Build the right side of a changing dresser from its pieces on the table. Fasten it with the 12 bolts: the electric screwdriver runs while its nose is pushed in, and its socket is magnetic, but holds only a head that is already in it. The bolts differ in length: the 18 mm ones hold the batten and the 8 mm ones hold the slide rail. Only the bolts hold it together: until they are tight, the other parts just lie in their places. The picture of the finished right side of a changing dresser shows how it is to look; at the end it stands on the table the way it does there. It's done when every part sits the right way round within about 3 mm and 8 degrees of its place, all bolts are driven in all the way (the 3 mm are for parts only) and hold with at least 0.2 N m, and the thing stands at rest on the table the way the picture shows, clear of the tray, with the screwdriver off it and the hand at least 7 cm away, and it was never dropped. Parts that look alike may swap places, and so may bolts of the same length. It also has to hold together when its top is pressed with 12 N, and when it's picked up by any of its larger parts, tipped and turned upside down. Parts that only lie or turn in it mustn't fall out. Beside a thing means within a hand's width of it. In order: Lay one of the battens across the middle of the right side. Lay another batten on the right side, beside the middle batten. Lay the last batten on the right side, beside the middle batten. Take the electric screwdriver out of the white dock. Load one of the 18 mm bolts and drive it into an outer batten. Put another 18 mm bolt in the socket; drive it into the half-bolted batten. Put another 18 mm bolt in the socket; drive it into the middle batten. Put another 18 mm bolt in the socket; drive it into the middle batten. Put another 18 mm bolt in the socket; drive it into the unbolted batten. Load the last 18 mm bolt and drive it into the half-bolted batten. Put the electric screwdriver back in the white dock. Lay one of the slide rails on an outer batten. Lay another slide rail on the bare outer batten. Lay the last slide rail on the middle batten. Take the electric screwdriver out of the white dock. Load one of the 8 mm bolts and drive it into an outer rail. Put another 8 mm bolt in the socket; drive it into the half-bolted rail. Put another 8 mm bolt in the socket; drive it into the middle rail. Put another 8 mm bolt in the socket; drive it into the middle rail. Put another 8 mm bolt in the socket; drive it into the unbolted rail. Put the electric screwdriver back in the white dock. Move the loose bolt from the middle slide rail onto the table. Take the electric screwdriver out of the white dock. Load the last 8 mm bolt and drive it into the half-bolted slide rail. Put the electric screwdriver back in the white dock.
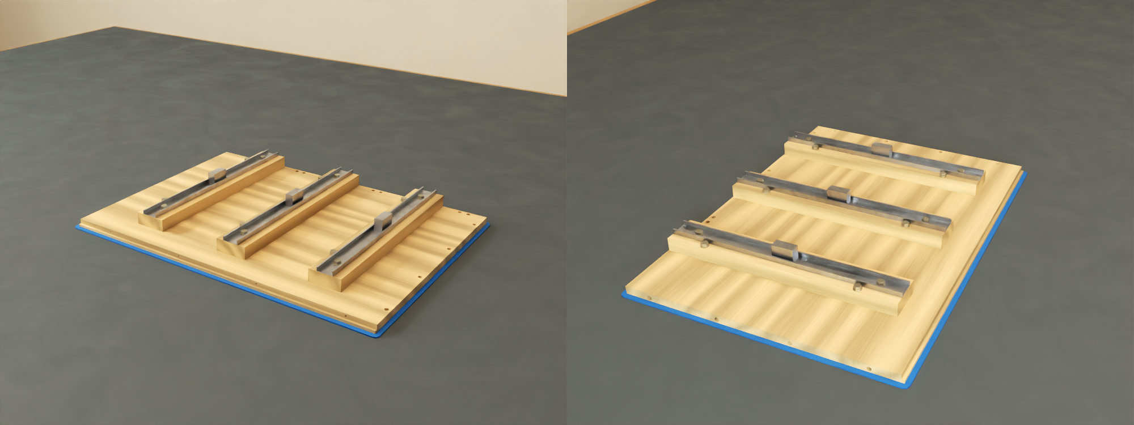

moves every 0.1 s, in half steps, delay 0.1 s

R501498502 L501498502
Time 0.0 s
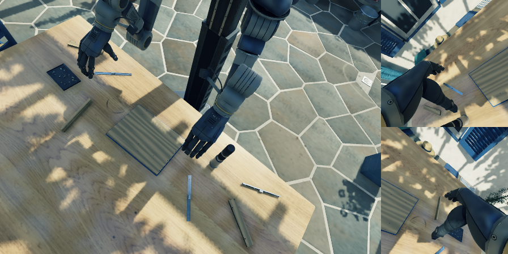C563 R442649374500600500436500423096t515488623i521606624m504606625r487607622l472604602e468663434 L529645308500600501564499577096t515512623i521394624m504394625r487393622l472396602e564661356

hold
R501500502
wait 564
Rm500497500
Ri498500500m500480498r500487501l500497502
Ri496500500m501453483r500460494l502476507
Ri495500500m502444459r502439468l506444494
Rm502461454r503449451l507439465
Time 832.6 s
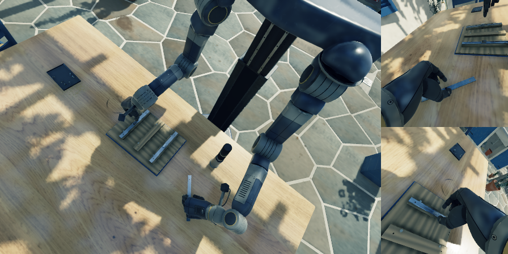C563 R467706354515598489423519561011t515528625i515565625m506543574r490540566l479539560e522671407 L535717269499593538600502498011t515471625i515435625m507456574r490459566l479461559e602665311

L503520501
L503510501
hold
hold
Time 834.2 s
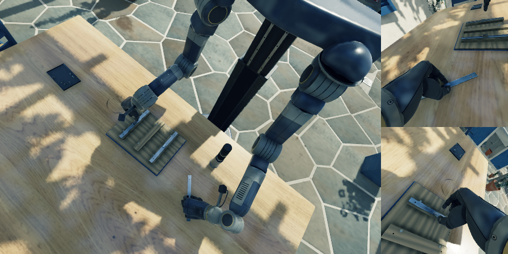C563 R467706354515598489423519561011t515528625i515565625m506543574r490540566l479539560e522671407 L535722268498593537600503497000t516464624i516445625m507456571r490459564l479461558e601664310

Lm500500497l500500498
Lm500500497r499500497l500499498
Lm500500497r499499498
Lr500499498l500499498
hold
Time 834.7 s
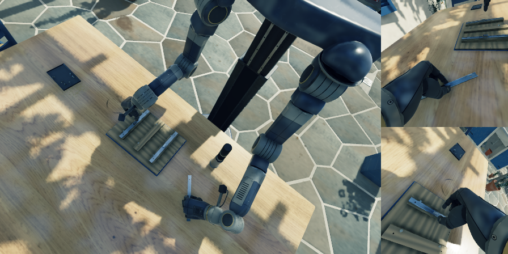C563 R467706354515598489423519561011t515528625i515565625m506543574r490540566l479539560e522671407 L535722268498593537600503497000t516464625i516445626m507456566r490459560l479460554e602664310

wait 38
Lt501493498
hold
hold
hold
L503496503
L503486503
L500468500500498500500
L500454494500494500500
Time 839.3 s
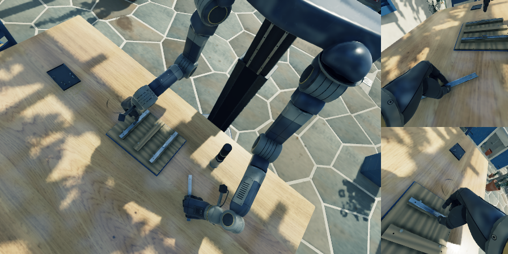C563 R467706354515598489423519561011t515528625i515565625m506543574r490540566l479539560e522671407 L536721269498593538600503497000t516464625i516445626m507456566r490458559l479460553e602665310

L498448477498486501500
L496450461496474501500
L496458448496460501500
L499464443494448502500
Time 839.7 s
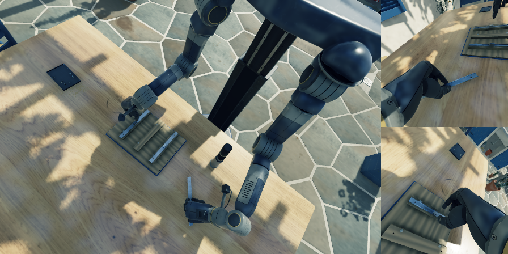C563 R467706354515598489423519561011t515528625i515565625m506543574r490540566l479539560e522671407 L535712265495593536600503506000t516464625i516445626m507456566r490458559l479460553e602665311

L502460446492440503500
L505454456492438503500
L508450463492438503500
L511446471492436503500
